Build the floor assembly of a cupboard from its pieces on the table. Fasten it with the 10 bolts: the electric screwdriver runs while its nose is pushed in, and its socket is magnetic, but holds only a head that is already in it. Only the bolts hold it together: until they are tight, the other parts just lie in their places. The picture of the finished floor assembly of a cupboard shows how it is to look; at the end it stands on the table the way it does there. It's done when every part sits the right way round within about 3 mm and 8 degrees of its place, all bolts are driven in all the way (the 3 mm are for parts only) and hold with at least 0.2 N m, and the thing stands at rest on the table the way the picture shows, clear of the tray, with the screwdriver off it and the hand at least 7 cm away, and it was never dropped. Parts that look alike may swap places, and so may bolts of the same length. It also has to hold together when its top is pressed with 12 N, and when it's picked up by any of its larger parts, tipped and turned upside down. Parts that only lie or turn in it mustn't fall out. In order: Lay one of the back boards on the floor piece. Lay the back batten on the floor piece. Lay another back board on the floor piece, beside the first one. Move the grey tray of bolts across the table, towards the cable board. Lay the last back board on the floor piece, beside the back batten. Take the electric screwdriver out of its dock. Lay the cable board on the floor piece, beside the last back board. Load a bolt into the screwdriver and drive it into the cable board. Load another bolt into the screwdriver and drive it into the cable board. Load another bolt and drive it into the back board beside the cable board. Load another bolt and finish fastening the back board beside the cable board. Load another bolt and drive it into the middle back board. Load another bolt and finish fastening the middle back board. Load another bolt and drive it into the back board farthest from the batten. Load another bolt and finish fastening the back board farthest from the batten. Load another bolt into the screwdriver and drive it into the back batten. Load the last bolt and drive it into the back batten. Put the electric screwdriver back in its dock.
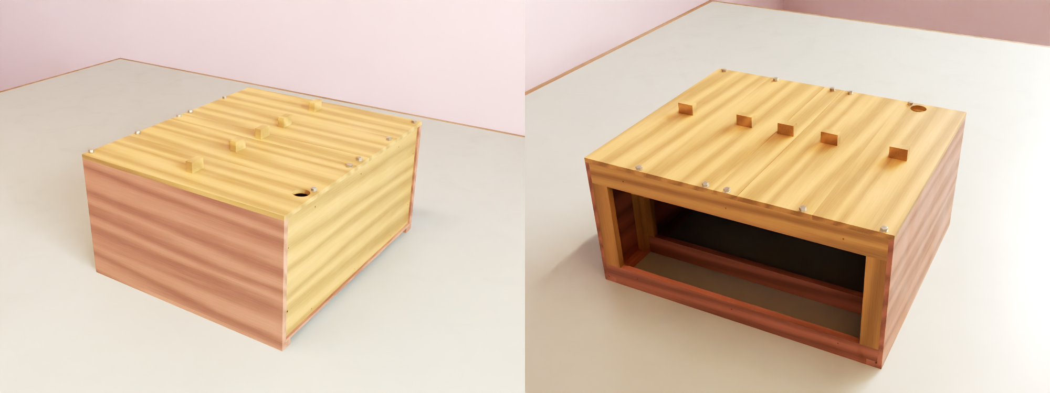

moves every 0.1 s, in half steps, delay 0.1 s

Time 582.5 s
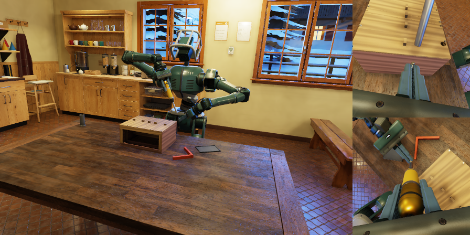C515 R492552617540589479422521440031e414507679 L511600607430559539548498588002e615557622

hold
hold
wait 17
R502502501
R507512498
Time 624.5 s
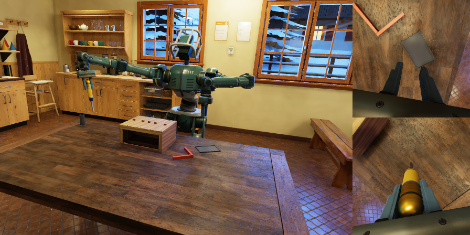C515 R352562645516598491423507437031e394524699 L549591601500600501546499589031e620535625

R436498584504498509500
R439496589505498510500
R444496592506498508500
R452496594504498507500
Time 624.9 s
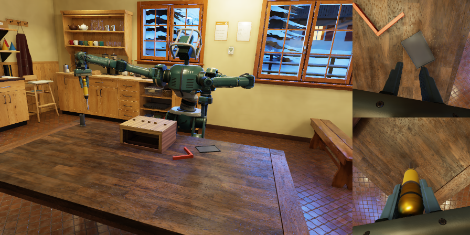C515 R338562663510599495423504436031e392524706 L549591601500600501546499589031e620535625

R458498596504498507500
R462500595504498509500
R464500590504498507500
R464500583504498507500
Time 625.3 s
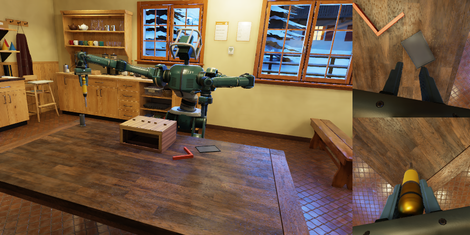C515 R330562683504600498424501435031e390526718 L549591601500600501546499589031e620535625

R472498563 L500500500
R482498541503500503500
R491496518501500502500
hold
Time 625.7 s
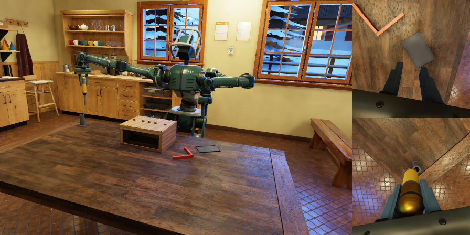C515 R325562693501600499425500434031e390526721 L549591601500600501546499589031e620535625

hold
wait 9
R502498501
hold
hold
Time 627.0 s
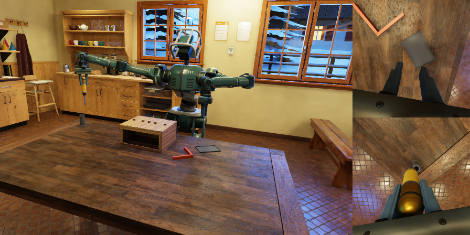C515 R325562693501600499424500434031e390526722 L549591601500600501546499589031e620535625

R500500500 L500502500
R500510500 L500512500
R500524500e502520501 L500528500e502530501
R502538501e502536499 L502540501e502546501
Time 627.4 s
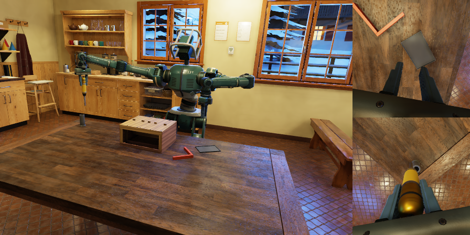C515 R325565693501600499425500434031e390528722 L549594601500600501546499589031e620538624

R502538499e503542497 L502542501e501546502
R502528499e503532497 L500530500
R500512500 L500514500
hold
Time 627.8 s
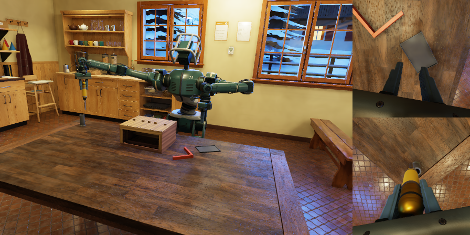C515 R325572693501600499424500435031e390535721 L549601601500600501546499589031e620546625

hold
hold
hold
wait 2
B499497500
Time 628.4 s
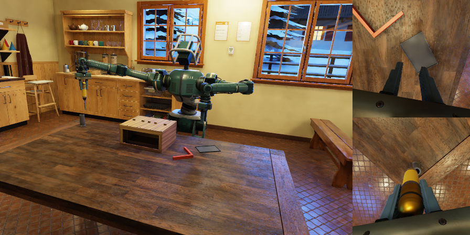C515 R325572693501600499424500434031e390535721 L549601601500600501546499589031e620545625

B496489500
B494481500
B492475500
R499500502 B492475500
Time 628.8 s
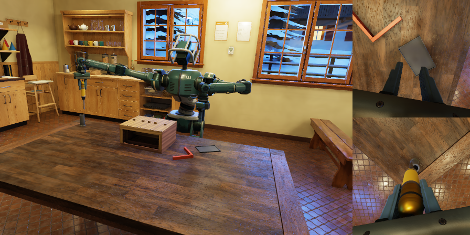C515 R319572697501600499424500434031e384535726 L543601605500600501546499589031e615545629

B493480501
B496489501
L502502499
hold
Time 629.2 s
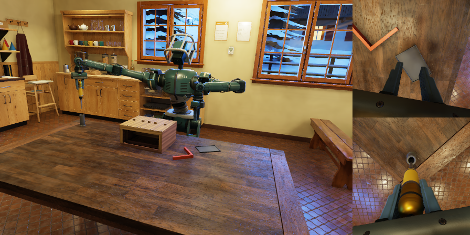C515 R314572701501600499425500434031e379535729 L538600609500600501546499589031e610545633

hold
hold
hold
hold
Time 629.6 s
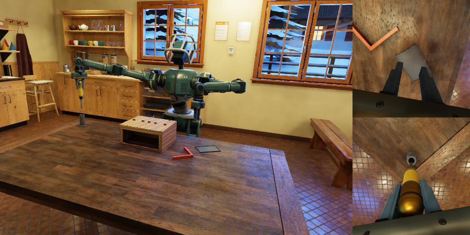C515 R315572701501600499425500434031e380535729 L539601609500600501546499589031e610545633

hold
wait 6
R500502500
R500518500
R498534501
